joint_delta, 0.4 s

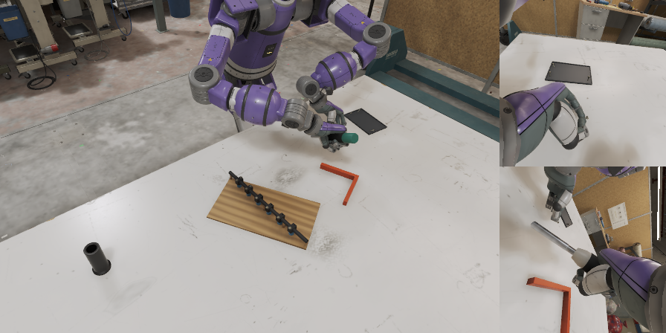R joints 95 49 -75 93 99 -35 -74, 602 -110 854, 54 14 -83, -4 99 14, 0, tips 35 64 103, 20 37 68, 6 36 67, -10 34 61. L joints 113 8 -116 106 57 -103 -136, 467 33 788, 64 -10 -76, 18 -94 28, 0, tips 18 -41 106, 19 -53 108, 6 -45 63, -10 -43 56. Torso joints 371. Base. Camera 1149 -800 1596, -61 39 -69, 53 85 1

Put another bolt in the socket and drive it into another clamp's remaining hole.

R433336581292708390259500t499501499i501508489m499508493r499510493 L480417454505440471525500t501494496i501504498m500500500r500500501 T501 B500500500
